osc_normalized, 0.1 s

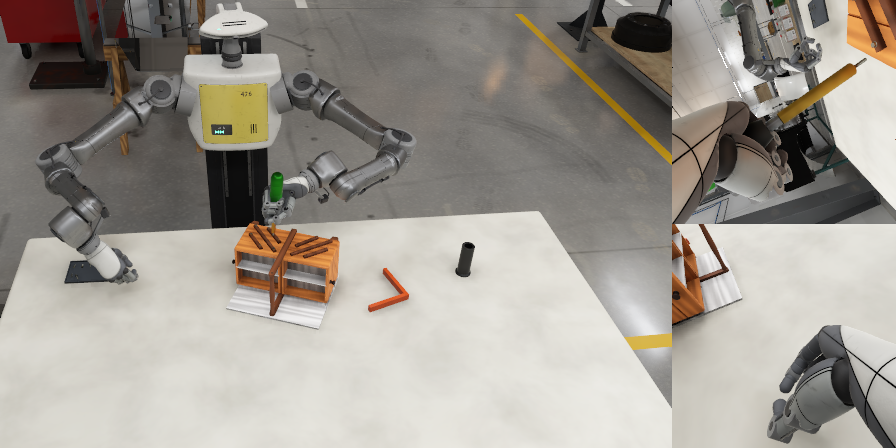R 614 -311 87, -58 34 -75, 79 45 -41, 1, tips 18 38 123, 19 64 124, 7 47 80, -11 43 71. L 729 77 306, 90 -32 -30, 33 94 -3, 0, tips 23 -65 115, 22 -42 71, 6 -40 72, -11 -38 65. Base. Camera 2078 -5 1333, -78 15 -60, 15 99 5

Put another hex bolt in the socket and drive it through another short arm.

[-0.051, -0.085, -0.032, -0.014, -0.076, 0.180, 0.98, 0.000, 0.000, 0.000, 0.000, 0.000, 0.000, 0.000, 0.000, 0.000, 0.000, 0.000, 0.000, -0.081, 0.095, -0.002, 0.010, -0.101, -0.058, 1.00, 0.000, 0.000, 0.000, 0.000, 0.000, 0.000, 0.000, 0.000, 0.000, 0.000, 0.000, 0.000, 0.000, 0.000, 0.000]
